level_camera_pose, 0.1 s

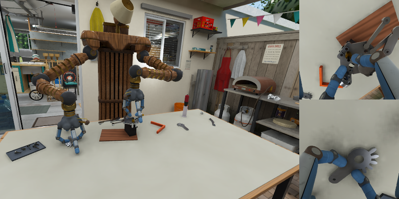R -448 540 816, 0 100 0, -79 0 -61, 22, tips 0 -21 162, 144 0 159, 0 21 162, -145 0 159. L -82 372 923, -1 100 1, -92 0 -39, 23, tips 0 21 179, 146 0 158, 0 -22 179, -146 0 158. Base. Camera 540, 2 27 96, 100 -7 0
R388635454500600500421500439022t500500500i500500500m500500500r500500500 L479593481499600501408500461023t500500500i500500500m500500500r500500500 B500500500

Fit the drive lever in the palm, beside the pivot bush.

R388635454500600500421500439007t500516488i492500506m500478482r508500506
